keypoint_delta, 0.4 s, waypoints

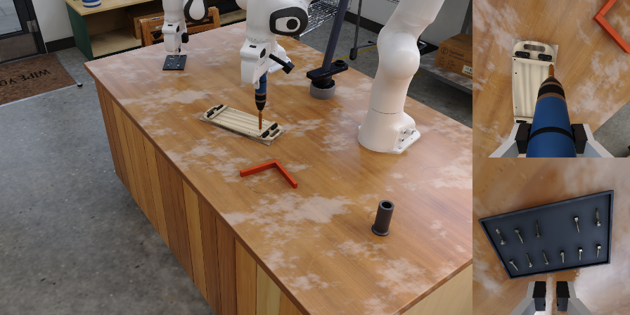R -281 854 1935, 0 100 0, 22 0 98, 10. L 65 686 1307, 0 100 -1, -45 -1 -89, 37. Camera 917, -1 60 80, 100 2 0

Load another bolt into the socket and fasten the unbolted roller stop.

R509522515508501495497501505 L500499500516499533483499467
